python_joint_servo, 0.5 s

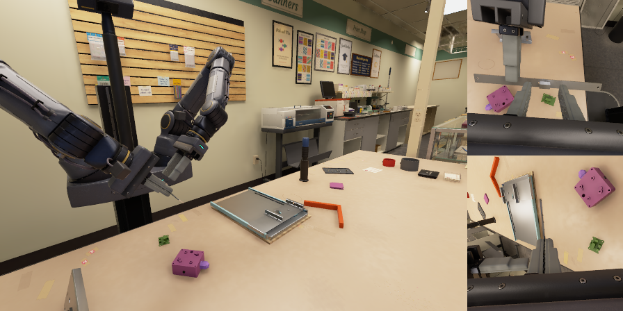R joints 15 44 28 98 9 39 -1, 489 -16 954, 1 70 -71, 0 -71 -70, 1. L joints 13 34 25 110 18 36 83, 433 19 977, 0 -71 -71, -100 -1 1, 40. Torso joints 530. Base. Camera 997 -178 1163, -78 58 -24, 61 79 -4
right.servo_j([0.260, 0.771, 0.487, 1.710, 0.158, 0.674, -0.024])
right.gripper.move(0.001)
left.servo_j([0.234, 0.597, 0.443, 1.918, 0.321, 0.630, 1.455])
left.gripper.move(0.040)
torso.move(0.530)
base.move(0.000, 0.000, 0.000)

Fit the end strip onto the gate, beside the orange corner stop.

right.servo_j([0.260, 0.770, 0.488, 1.711, 0.159, 0.675, -0.023])
right.gripper.move(0.000)
left.servo_j([0.185, 0.654, 0.428, 1.922, 0.318, 0.555, 1.469])
